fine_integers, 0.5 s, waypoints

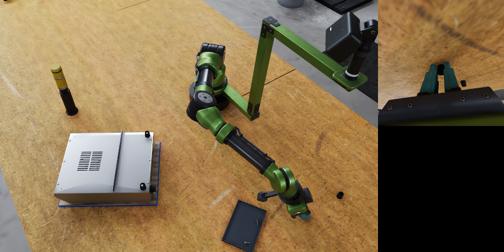R 68 585 21, -41 26 -87, -53 -85 0, 17. Camera 634 804 997, -36 -55 -75, -83 56 -1
6766,58522,2052,-27969,8031,7314,1710

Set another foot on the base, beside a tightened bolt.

18047,51650,4658,-30315,8426,-1277,16
